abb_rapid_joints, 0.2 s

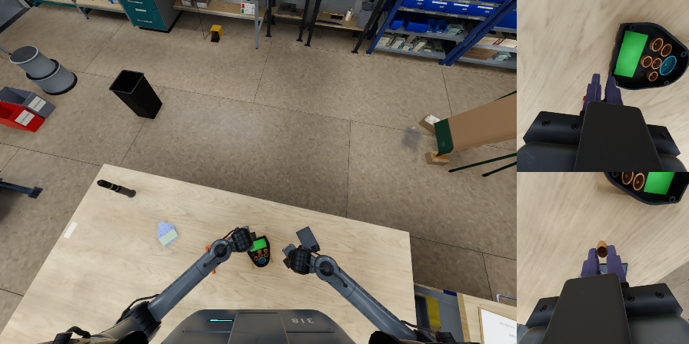R joints -24 33 -39 116 -29 -75 -47, 147 -144 105, 0 0 -100, 83 56 0, 16. L joints -13 18 -45 104 -17 -78 -9, 221 49 90, 4 -5 -100, -95 -30 -3, 11. Torso joints 623. Base. Head 0 69. Camera 216 0 970, 36 0 -93, 0 -100 0
T_ROB_R: MoveAbsJ [-24.2,32.5,-38.6,116.3,-29.5,-75.0,-47.4], vmax, fine, tool0;
T_ROB_R: g_MoveTo 16.1;
T_ROB_L: MoveAbsJ [-12.8,18.1,-44.9,103.9,-16.7,-77.6,-8.5], vmax, fine, tool0;
T_ROB_L: g_MoveTo 10.8;
Set_torso [623.1];
Set_base [0.0,0.0,0.0];
Set_head [0.0,68.8];

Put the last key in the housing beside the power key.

T_ROB_R: MoveAbsJ [-18.1,29.0,-48.2,113.7,-22.6,-78.9,-43.4], vmax, fine, tool0;
T_ROB_R: g_MoveTo 9.1;
T_ROB_L: MoveAbsJ [-13.7,16.1,-38.5,103.4,-20.3,-78.0,-11.3], vmax, fine, tool0;
Set_base [0.0,-0.2,0.0];
